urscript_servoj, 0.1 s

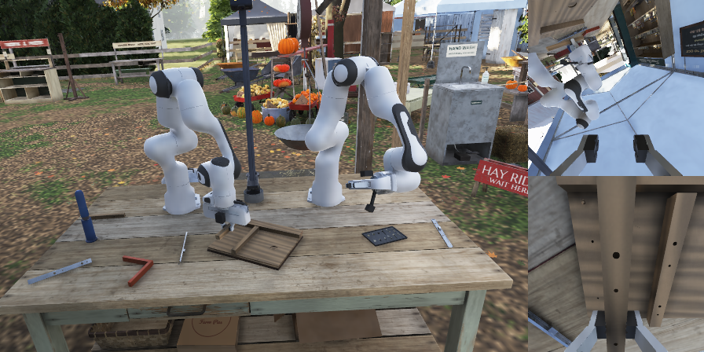R joints 40 12 -2 149 2 18 -116, 404 -96 79, 0 0 -100, 47 88 0, 18. L joints -44 11 4 148 69 104 -183, 421 394 240, 28 -95 10, 87 30 39, 37. Camera 1645 70 798, -93 -1 -38, 1 100 -5
servoj([0.6964, 0.2158, -0.0366, 2.6092, 0.0408, 0.3192, -2.0245]) # right
rq_move(198) # right
servoj([-0.7691, 0.1887, 0.0635, 2.5849, 1.2088, 1.8072, -3.1876]) # left
rq_move(137) # left

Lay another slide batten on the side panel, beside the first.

servoj([0.6934, 0.2278, -0.0347, 2.6068, 0.0382, 0.3113, -2.0287]) # right
rq_move(255) # right
servoj([-0.7693, 0.1891, 0.0634, 2.5849, 1.2088, 1.8080, -3.1874]) # left
